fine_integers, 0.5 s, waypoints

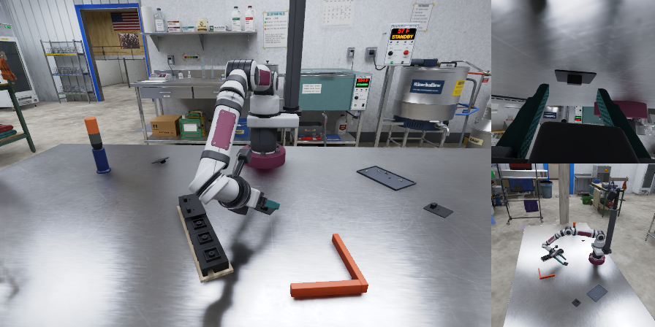R 347 1 789, -71 40 -58, -50 -86 1, 60. Camera 896 -5 1137, -91 -7 -40, -7 100 -1
34671,88,78940,-25153,6827,12956,6004

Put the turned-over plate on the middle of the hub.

34480,131,80202,-27397,7371,9160,5404
